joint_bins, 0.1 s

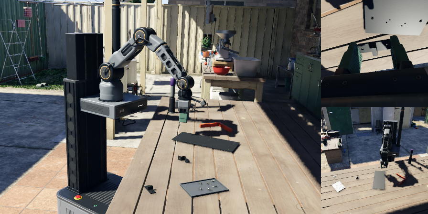R joints -3 41 96 0 44 -19, 548 26 90, 1 0 -100, 38 -93 0, 54. Torso joints 480. Base. Camera 1387 -1403 571, -55 80 -25, 82 58 3

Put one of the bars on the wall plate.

133 136 122 128 126 136 119 128 128 128 128
